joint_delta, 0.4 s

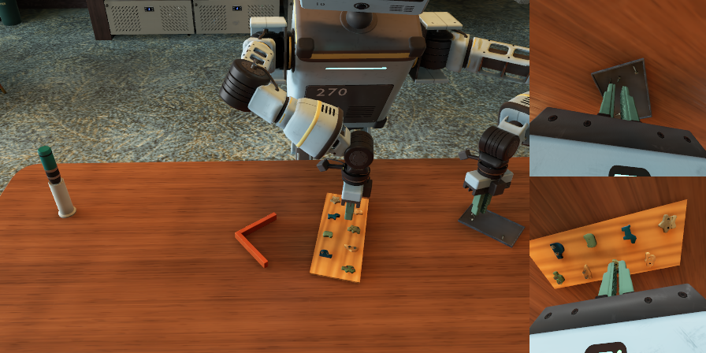R joints 132 14 -118 98 -81 64 4, 477 -40 59, 0 0 -100, -97 26 0, 6. L joints 122 66 -110 119 -103 72 -108, 446 327 38, 9 2 -100, -28 96 0, 11. Torso joints 369. Base. Camera 1353 -278 893, -78 1 -63, 2 100 0

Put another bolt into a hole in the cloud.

R495496499493498498498494 L494514504497519481465500
